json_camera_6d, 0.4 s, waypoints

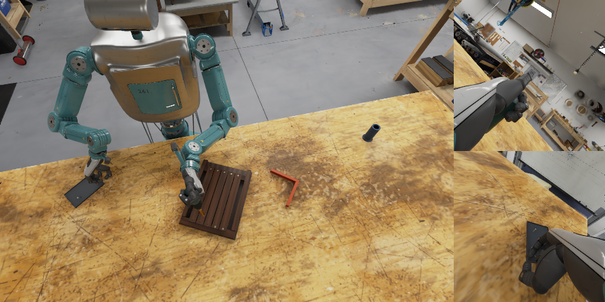R -541 129 1034, 24 63 74, -90 44 -8, 3, tips 18 34 107, 19 60 108, 7 44 74. L -146 168 677, -53 70 -48, -84 -35 41, 0, tips 65 -95 80, 22 -33 67, 5 -29 63. Base. Camera 961, -3 -54 -84
{"right": {"position": [-0.541, 0.129, 1.034], "rotation": [0.371, 0.645, -0.668, -0.896, 0.437, -0.077], "gripper": 0.003, "thumb": [0.018, 0.034, 0.107], "index": [0.019, 0.060, 0.108], "middle": [0.007, 0.044, 0.074]}, "left": {"position": [-0.146, 0.168, 0.677], "rotation": [-0.117, -0.620, -0.776, -0.841, -0.353, 0.409], "gripper": 0.000, "thumb": [0.065, -0.095, 0.080], "index": [0.022, -0.033, 0.067], "middle": [0.005, -0.029, 0.063]}, "base": [0.000, 0.000, 0.000]}

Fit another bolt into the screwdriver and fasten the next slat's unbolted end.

{"right": {"position": [-0.586, 0.129, 1.063], "rotation": [0.183, 0.733, -0.655, -0.977, 0.212, -0.036], "gripper": 0.003, "thumb": [0.018, 0.034, 0.107], "index": [0.019, 0.060, 0.108], "middle": [0.007, 0.044, 0.074]}, "left": {"position": [-0.119, 0.206, 0.696], "rotation": [-0.037, -0.599, -0.800, -0.841, -0.413, 0.349], "gripper": 0.000, "thumb": [0.065, -0.096, 0.080], "index": [0.022, -0.036, 0.062], "middle": [0.005, -0.034, 0.058]}, "base": [0.000, 0.000, 0.000]}
